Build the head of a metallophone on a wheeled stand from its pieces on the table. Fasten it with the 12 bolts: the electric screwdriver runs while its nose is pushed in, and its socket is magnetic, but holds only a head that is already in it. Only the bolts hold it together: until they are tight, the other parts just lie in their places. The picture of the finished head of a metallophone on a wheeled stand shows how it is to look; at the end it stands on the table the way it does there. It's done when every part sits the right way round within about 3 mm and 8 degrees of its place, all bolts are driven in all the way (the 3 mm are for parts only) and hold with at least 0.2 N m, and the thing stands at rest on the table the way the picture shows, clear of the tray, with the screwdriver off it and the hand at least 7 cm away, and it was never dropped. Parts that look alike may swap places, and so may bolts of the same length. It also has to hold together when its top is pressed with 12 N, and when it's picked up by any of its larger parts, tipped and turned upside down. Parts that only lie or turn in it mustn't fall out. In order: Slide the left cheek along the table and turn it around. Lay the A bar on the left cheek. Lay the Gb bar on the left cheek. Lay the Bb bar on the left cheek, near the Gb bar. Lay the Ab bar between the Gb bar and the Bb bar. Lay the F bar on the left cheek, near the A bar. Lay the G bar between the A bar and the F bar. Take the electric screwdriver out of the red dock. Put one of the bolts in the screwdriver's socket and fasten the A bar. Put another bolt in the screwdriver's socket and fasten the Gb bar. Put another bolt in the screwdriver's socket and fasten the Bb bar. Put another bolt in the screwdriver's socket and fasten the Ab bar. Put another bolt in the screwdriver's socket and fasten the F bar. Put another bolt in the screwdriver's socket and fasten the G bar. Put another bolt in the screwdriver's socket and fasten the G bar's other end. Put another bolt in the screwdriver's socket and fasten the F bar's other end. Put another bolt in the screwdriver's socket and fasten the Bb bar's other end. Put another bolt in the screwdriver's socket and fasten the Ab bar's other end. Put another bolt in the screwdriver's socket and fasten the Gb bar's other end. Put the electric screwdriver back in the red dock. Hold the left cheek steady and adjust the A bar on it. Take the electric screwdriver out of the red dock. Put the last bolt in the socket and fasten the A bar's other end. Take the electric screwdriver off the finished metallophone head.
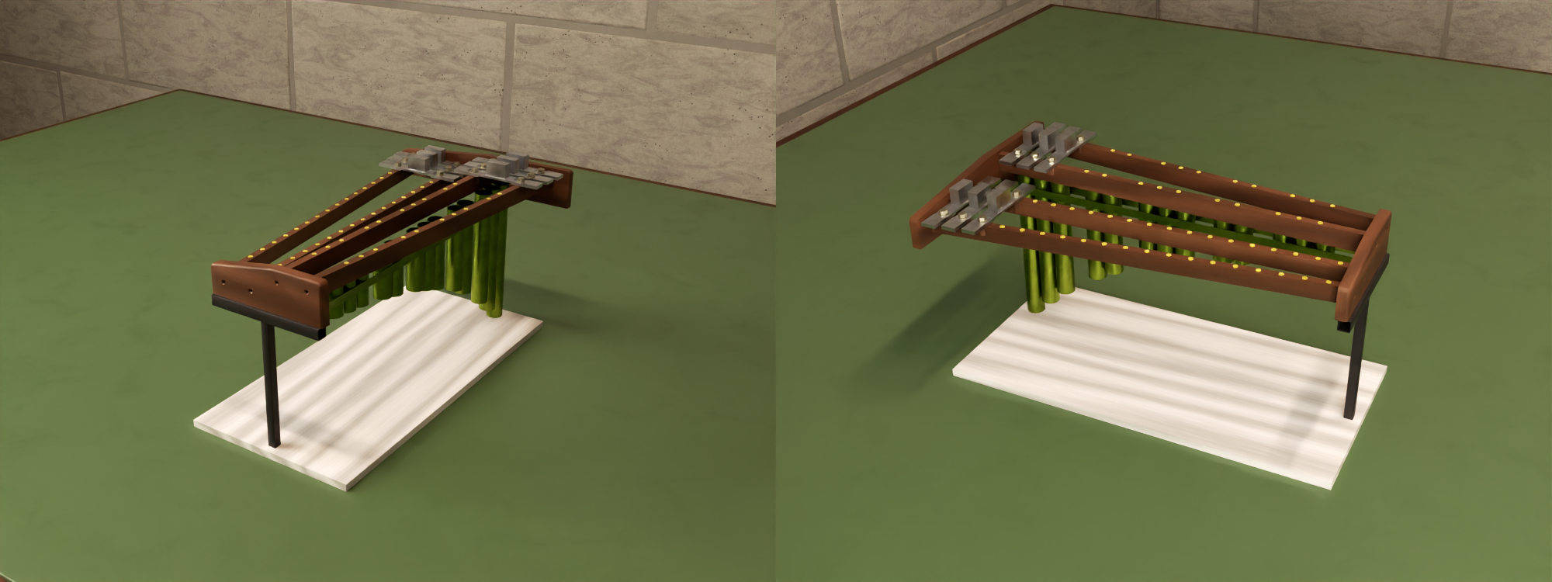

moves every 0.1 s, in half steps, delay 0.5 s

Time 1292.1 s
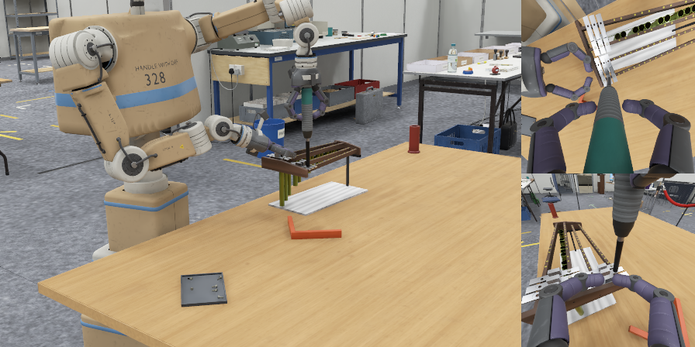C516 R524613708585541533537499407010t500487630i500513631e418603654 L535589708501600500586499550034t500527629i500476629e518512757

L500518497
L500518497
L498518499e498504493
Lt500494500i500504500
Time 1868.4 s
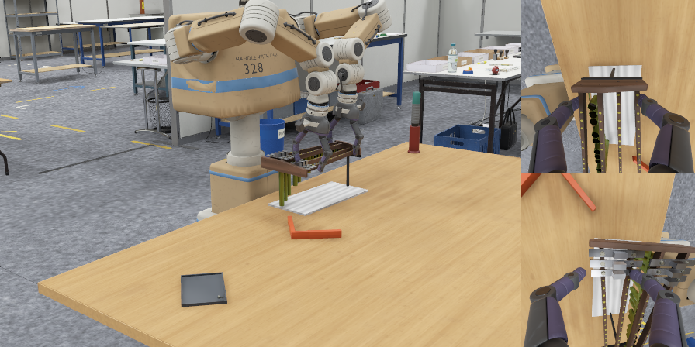C516 R536621713486598512426482565068t500457646i500543646e502520689 L566622764493599508571511431076t500550646i500457646e594523799

R498458503500504500500
R498456503500504500500
R497464500500506500500
R498478499
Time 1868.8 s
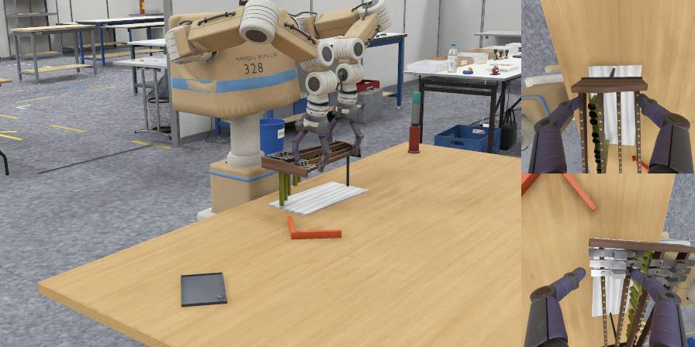C516 R536620713486598512426482565067t500458646i500542647e502520689 L566622764493599508571511431076t500550646i500457646e594523799

L499498502
hold
R498498503 Li500538491
hold
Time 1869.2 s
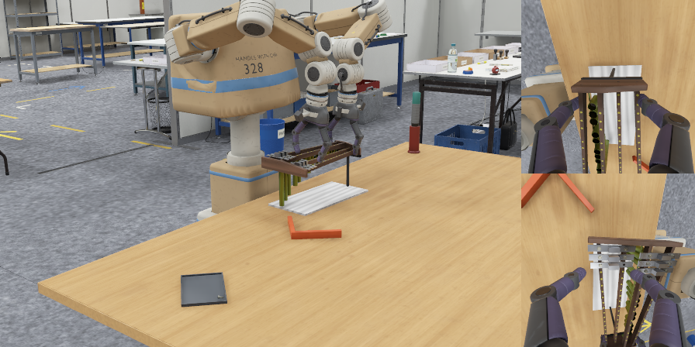C516 R536612713487598512429482568066t500458646i500541647e500514688 L566622764493599508571511431076t500550646i500457646e594523799

hold
Li500539490
hold
hold
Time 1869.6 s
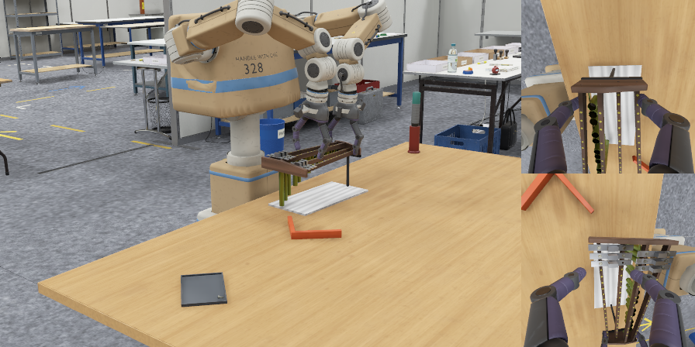C516 R536612713487598513429482568066t500458646i500541647e500514688 L566623764493599508571511431077t500550646i500457646e594523799

Li500538491
hold
hold
hold
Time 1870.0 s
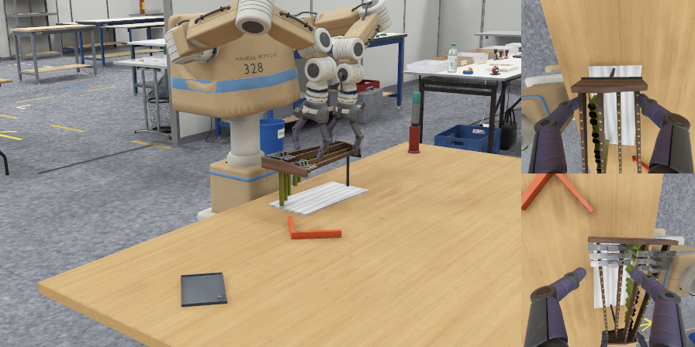C516 R536612713487598513429482568066t500458646i500541647e500514688 L566623764493599508571511431076t500550646i500457646e594523799

hold
hold
hold
hold
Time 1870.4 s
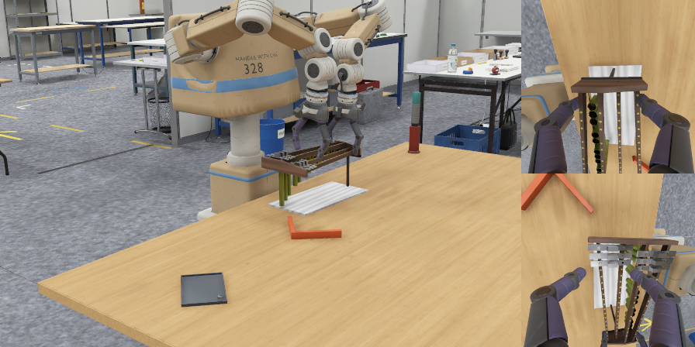C516 R536612713487598513429482568066t500458646i500541647e500514688 L566623764493599508571511431077t500550646i500457646e594523799

hold
hold
hold
hold
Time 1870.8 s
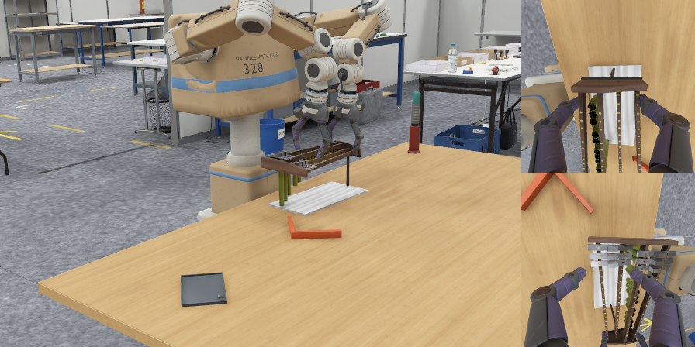C516 R536612713487598513429482568066t500458646i500541647e500514688 L566623764493599508571511431077t500550646i500457646e594523799

hold
hold
hold
hold
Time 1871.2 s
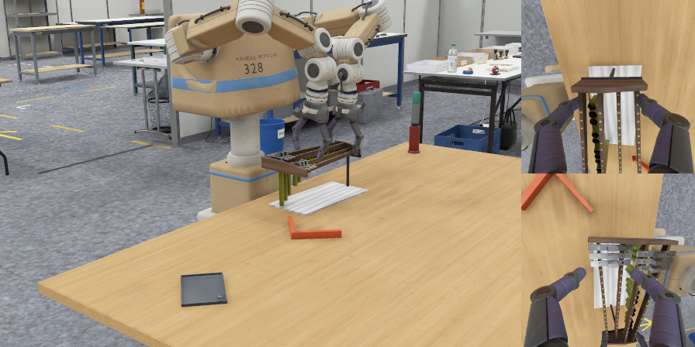C516 R536612713487598513429482568066t500458646i500541647e500514688 L566623764493599508571511431077t500550646i500457646e594523799

hold
hold
hold
hold
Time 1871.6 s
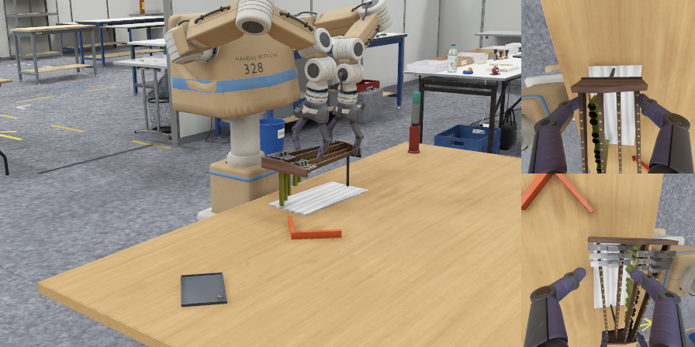C516 R536612713487598513429482568066t500458646i500541647e500514688 L566623764493599508571511431077t500550646i500457646e594523799

hold
hold
hold
hold
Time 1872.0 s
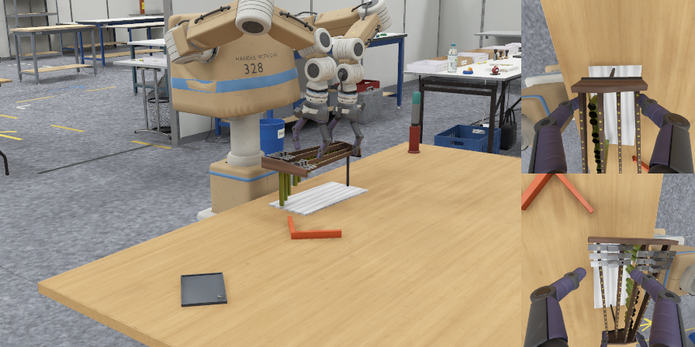C516 R536612713487598513429482568066t500458646i500541647e500514688 L566623764493599508571511431077t500550646i500457646e594523799

hold
hold
hold
hold
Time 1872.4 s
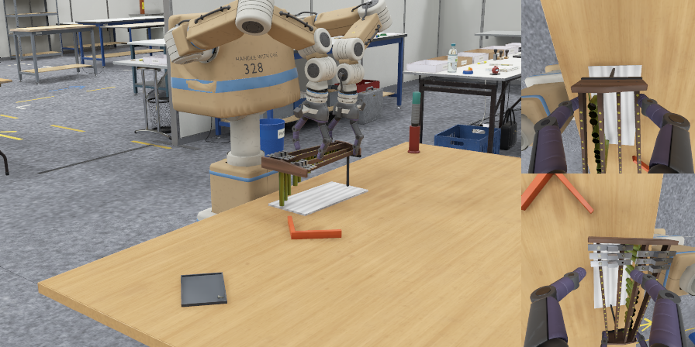C516 R536612713487598513429482568066t500458646i500541647e500514688 L566623764493599508571511431077t500550646i500457646e594523799

hold
hold
hold
hold
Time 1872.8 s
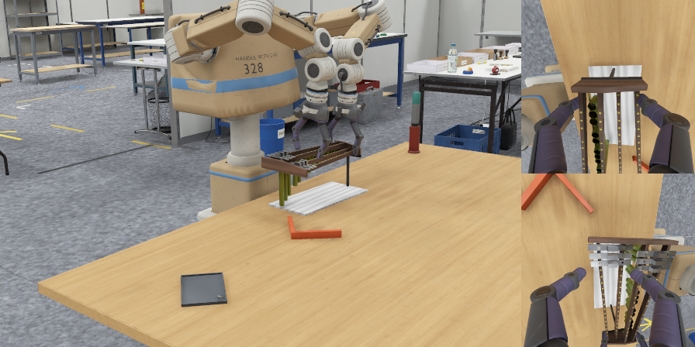C516 R536612713487598513429482568066t500458646i500541647e500514688 L566623764493599508571511431077t500550646i500457646e594523799

hold
hold
hold
hold
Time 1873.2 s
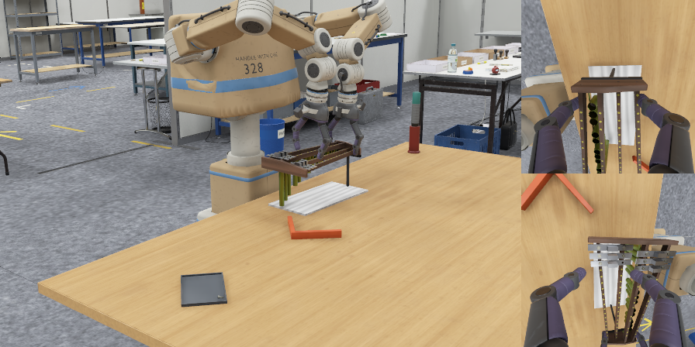C516 R536612713487598513429482568066t500458646i500541647e500514688 L566623764493599508571511431077t500550646i500457646e594523799

hold
hold
hold
hold
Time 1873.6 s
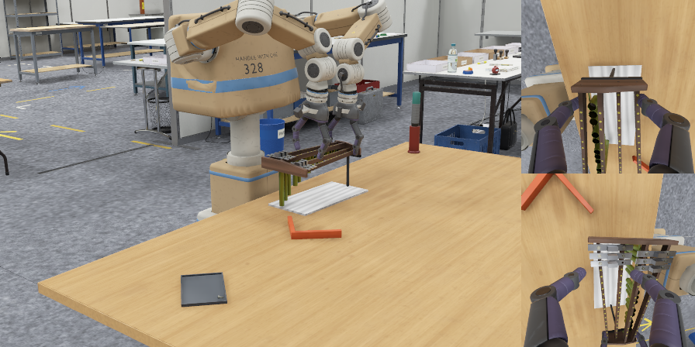C516 R536612713487598513429482568066t500458646i500541647e500514688 L566623764493599508571511431077t500550646i500457646e594523799

hold
hold
hold
hold
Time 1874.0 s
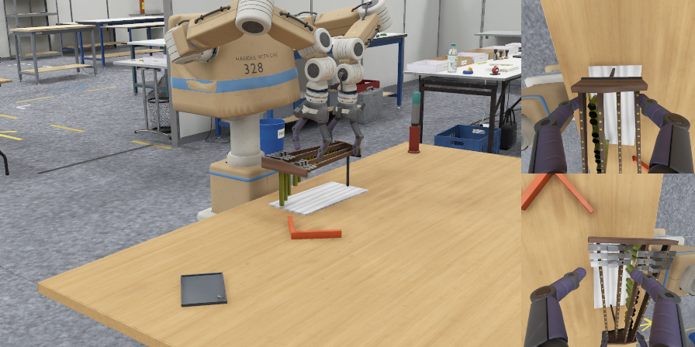C516 R536612713487598513429482568066t500458646i500541647e500514688 L566623764493599508571511431077t500550646i500457646e594523799

hold
Lt500485499i500522497
Lt500499500i500502500
Lt500502500i500498500
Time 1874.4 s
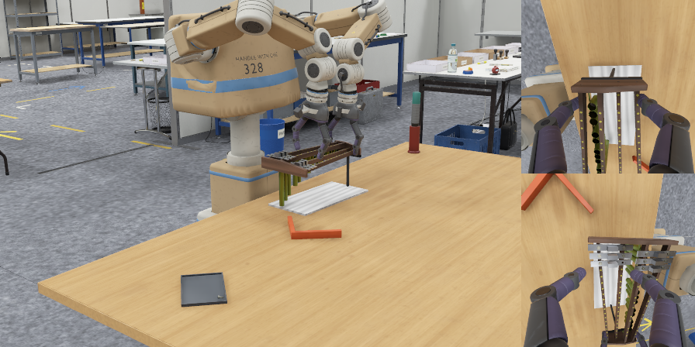C516 R536612713487598513429482568066t500458646i500541647e500514688 L566623764493599508571511431077t500550646i500457646e594523799

Lt500504500i500496500
Lt500508500i500490500
Lt500520499i500476499
Lt500514500i500479500
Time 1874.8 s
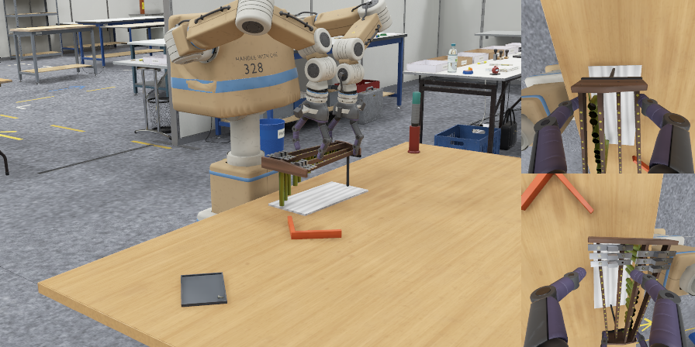C516 R536612713487598513429482568066t500458646i500541647e500514688 L566623764492599508571511431079t500551646i500455646e594523799

Li500487500
Lt500501500
hold
hold
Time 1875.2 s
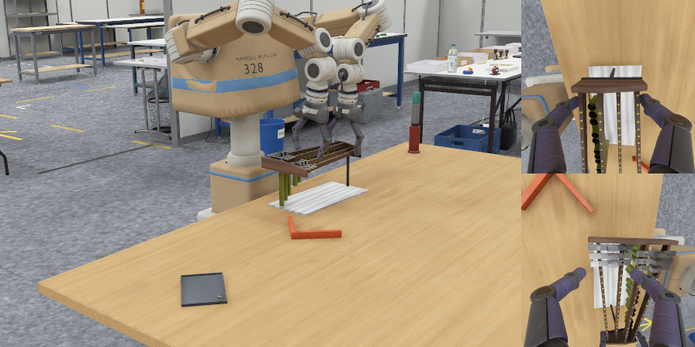C516 R536612713487598513429482568066t500458646i500541647e500514688 L566623764492599508571511431099t500561646i500445647e594523799

Lt500499500
L499486502
L500466500
L497448500
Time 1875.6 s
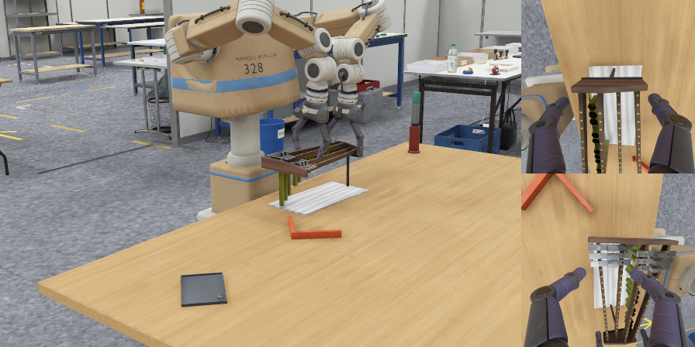C516 R536612713487598513429482568066t500458646i500541647e500514688 L566623764492599508571511431121t500569646i500432647e594523799

L496436502
L496434502
L498444503
L498462503
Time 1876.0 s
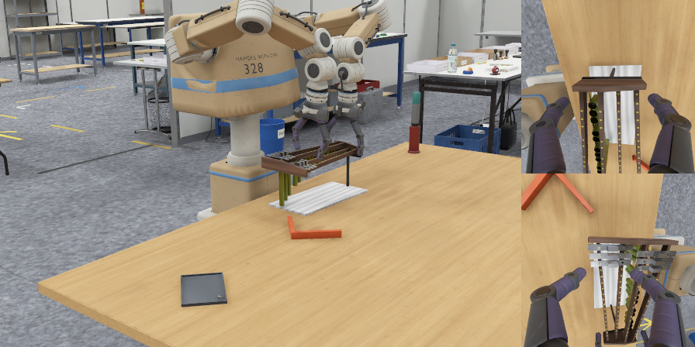C516 R536612713487598513429482568066t500458646i500541647e500514688 L566620764492599508571511431120t500569646i500432647e594521800

L498480503
hold
hold
L499498502
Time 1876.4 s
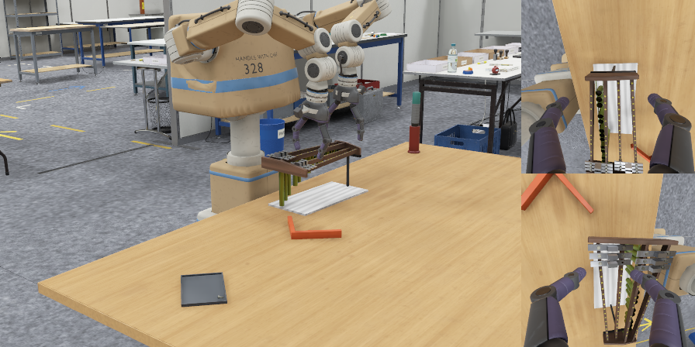C516 R536612713487598513429482568066t500458646i500541647e500514688 L566607764492599507572511431120t500569646i500432647e594513803

hold
hold
hold
hold
hold
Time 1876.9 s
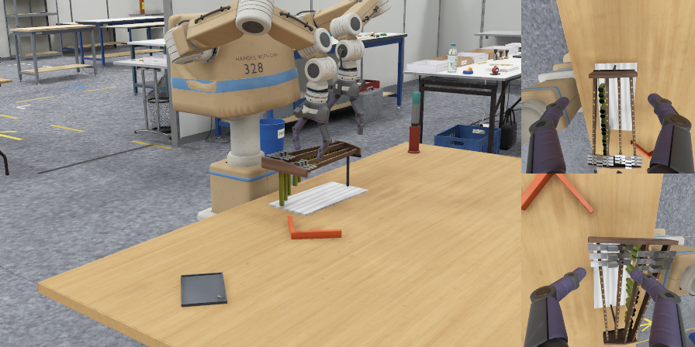C516 R536612713487598513429482568066t500458646i500541647e500514688 L566605764492599508571511431120t500569646i500432647e593512803

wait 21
R499494502 L499492502
R498480503 L496468502
R498466503 L496444502
R498462503 L499436502
R499468502e498478509 L502448501
R499480502 L500470500
hold
hold
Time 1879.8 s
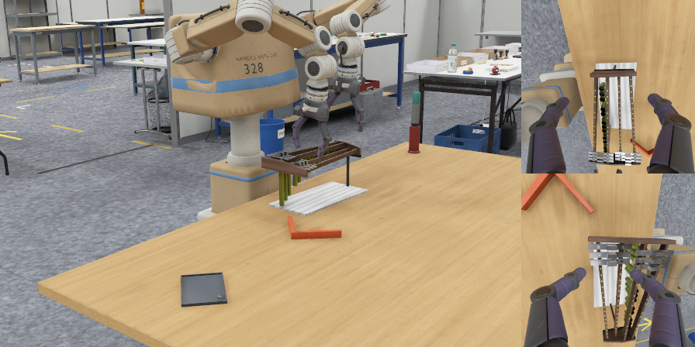C516 R536608713487598513429482568066t500458646i500541647e499512688 L566599764492599508572511431120t500569646i500432647e593508805

hold
hold
hold
hold
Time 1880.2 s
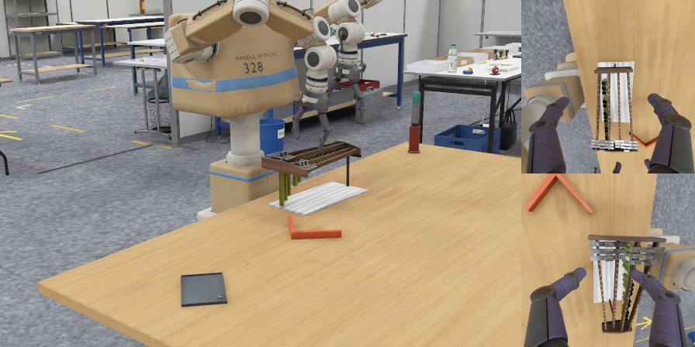C516 R536604713487598513429482568066t500458646i500541647e498509689 L566592764492599508571511431120t500569646i500432647e592504807

B500504500
B500512500
B500520500
B500527500
B500535500
B500541499
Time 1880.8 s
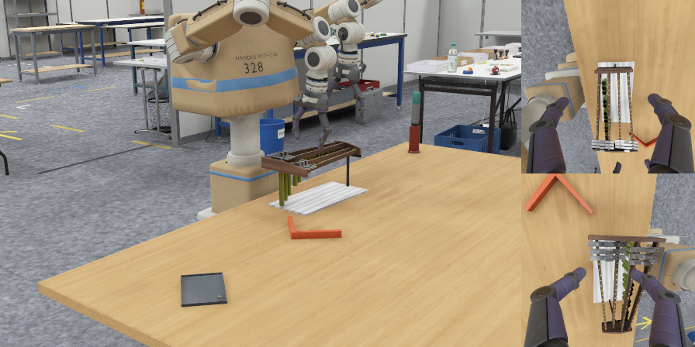C516 R537604714487598513429482568066t500458646i500541647e498509690 L566592765492599508571511431120t500569646i500432647e592504807

R499498502 B500548499
B500554500
B500559500
B500563500
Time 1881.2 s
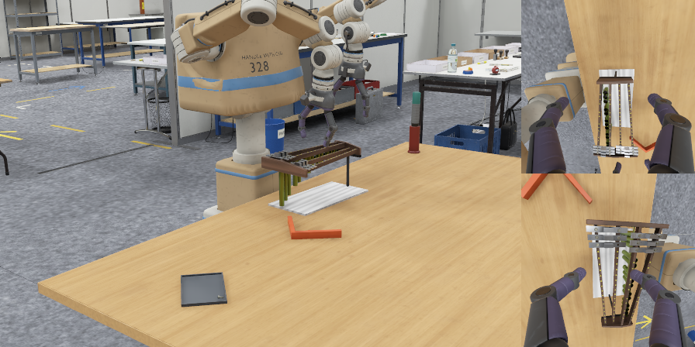C516 R545604724487598513429482568066t500458646i500541647e505509698 L575592775492599508571511431120t500569646i500432647e599504816

B500567499
B500571499
B499572500
B499574500
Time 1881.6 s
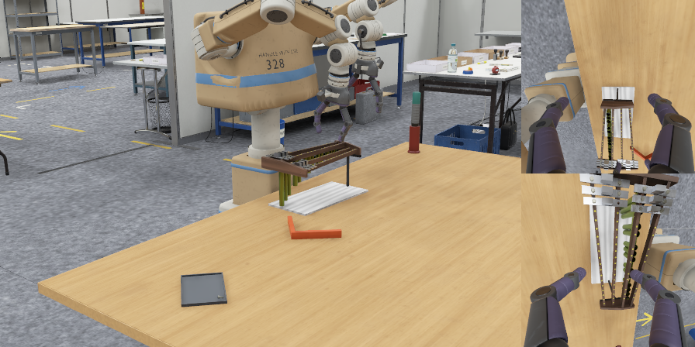C516 R560604741487598513429482568066t500458646i500541647e519509715 L589592793492599508571511431120t500569646i500432647e613504833

B500573500
B500572500
B500572499
B500570499
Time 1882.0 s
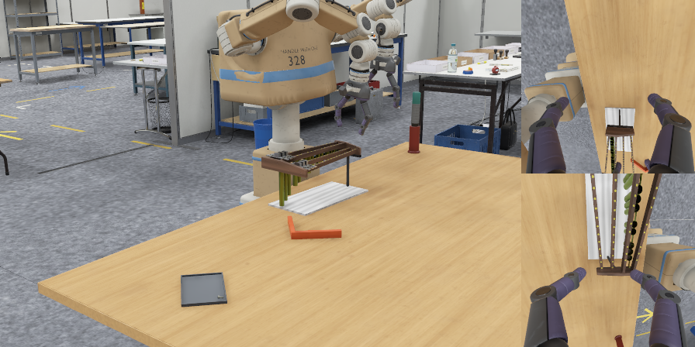C516 R579604765487598513429482568066t500458646i500541647e538509738 L609592816492599508571511431120t500569646i500432647e632504855

B500566500
B500562500
B500557499
B500551499
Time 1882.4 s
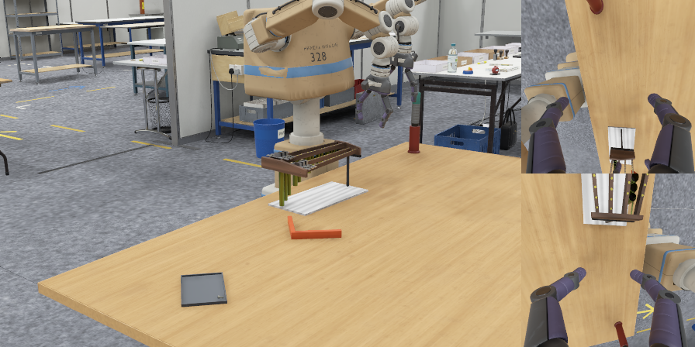C516 R598604788487598513429482568066t500458646i500541647e557509762 L628592839492599508571511431120t500569646i500432647e652504879

B500547500
B500539500
B499532500
B499524500
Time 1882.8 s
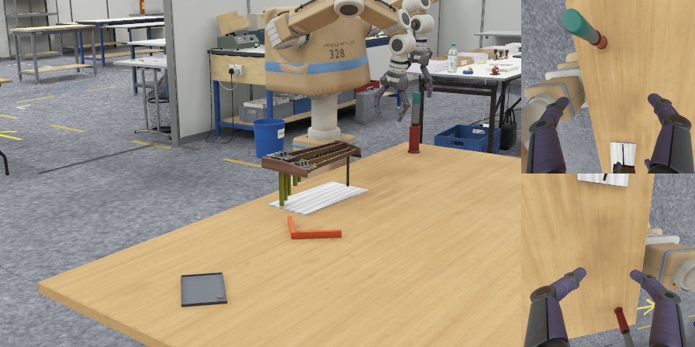C516 R613604806487598513429482568066t500458646i500541647e574509782 L643593857492599508571511430120t500569646i500432647e668504899

B500516500
B500509500
hold
hold
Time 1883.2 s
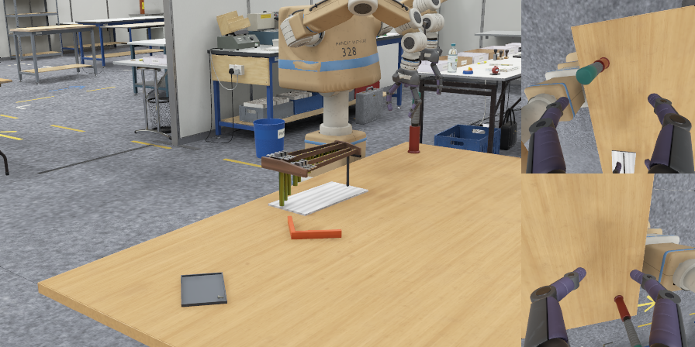C516 R624604819487598513430482569066t500458646i500541647e585509795 L654593870492599508571511430120t500569646i500432647e679504912

hold
hold
hold
hold
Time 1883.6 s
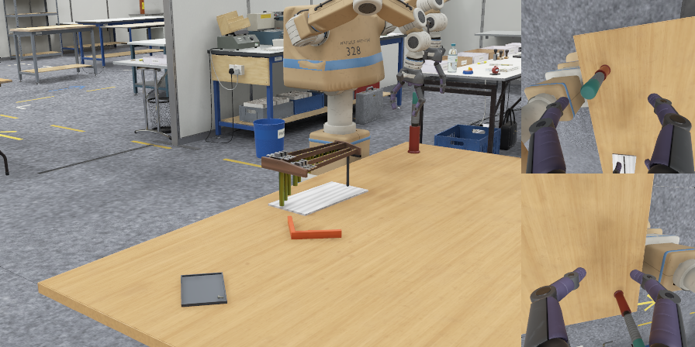C516 R626604823487598513429482568066t500458646i500541647e588509799 L657593874492599508571511430120t500569646i500432647e682504915

hold
hold
hold
hold
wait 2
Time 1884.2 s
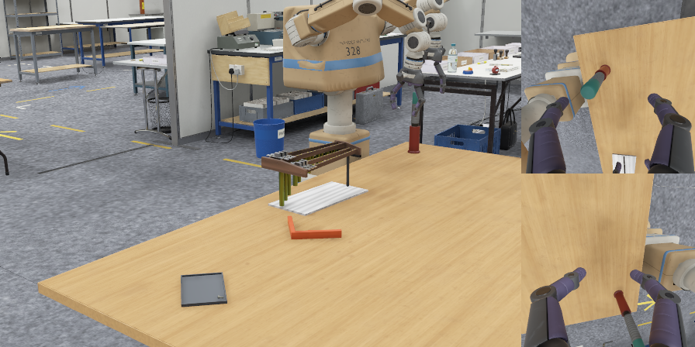C516 R626604822487598513429482568066t500458646i500541647e588509799 L656592873492599508571511430120t500569646i500432647e682504916

hold
Lt500502500i500498500
Lt500504500i500496500
Lt500505500i500495500
Lt500504500
Li500498500
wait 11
Lt500498500i500503500
R484498485 L496496505500488497500t500487500i500512500
R464498462 L494496508501474496500t500487500i500512500
R444496439 L487494510499458494500t500489500i500511500
R430496423 L486492512501448493500t500493500i500511500e502496507
R426498420 L483492515501440493500t500495500i500511500e495484509
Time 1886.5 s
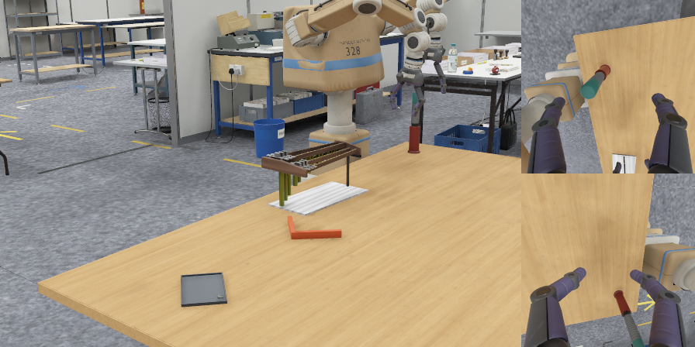C516 R626604822487598513429482568066t500458646i500541647e588509799 L656592873492599508571511430126t500574646i500426647e682504915

R429498422e431508455 L484494518499436492500t500495500i500511500
R432496425 L485494519499432492500t500495500i500511500
R434496426e435520463 L485494519498432493500t500493500i500511495
R443496436 L485494519498434496500t500492500i500512491
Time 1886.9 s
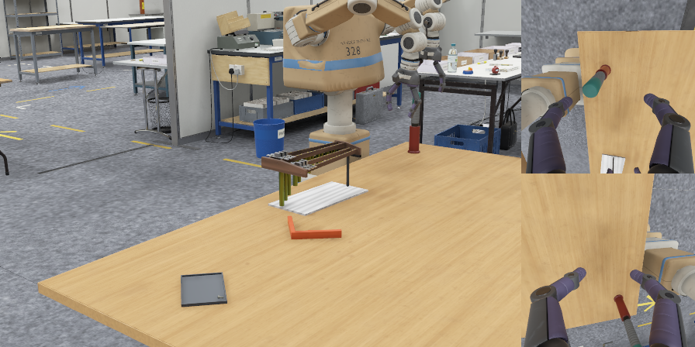C516 R618604813487598513429482569066t500458646i500541647e577507790 L655592875494600506585508448104t500561646i500439647e683504917

R455496450 L487494517498438496500t500492500i500506494
R472494471 L488494516498446496500t500492496i500504493
L492494514498456496500t500492494i500502496e496492502
R497496500 L494496511498472499500t500492491
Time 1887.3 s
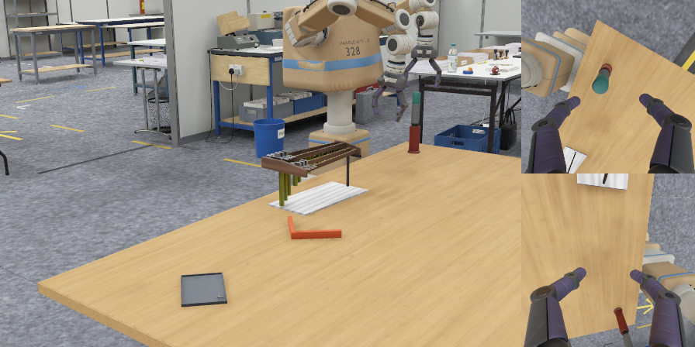C516 R602604794487598513429482568066t500458646i500541647e562509781 L652591878498600503600502499081t500553646i500455646e683502918

Lt500495493
R500498503 L498498503500498500500t500497500i500503500
Lt500497503i500508498
Lt500493502i500513497
